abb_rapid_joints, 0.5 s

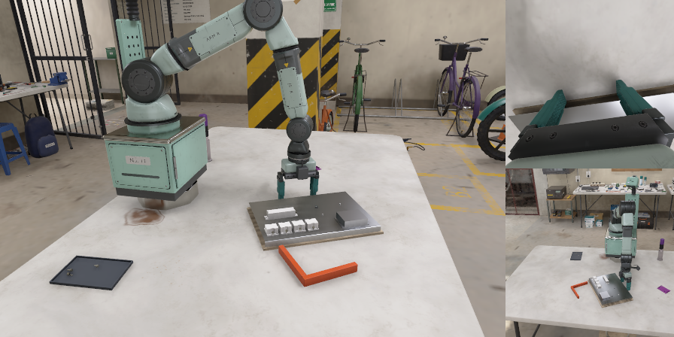R joints -13 57 -2 112 11 12 65, 417 54 775, -1 0 -100, 90 45 -1, 94. Camera 550 -932 1271, -25 89 -37, 97 26 -2
MoveAbsJ [-12.9,56.9,-2.2,111.6,10.8,12.2,64.9], vmax, fine, tool0;
g_MoveTo 93.6;

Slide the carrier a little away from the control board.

MoveAbsJ [-13.2,56.8,-2.8,111.7,10.8,11.9,65.2], vmax, fine, tool0;
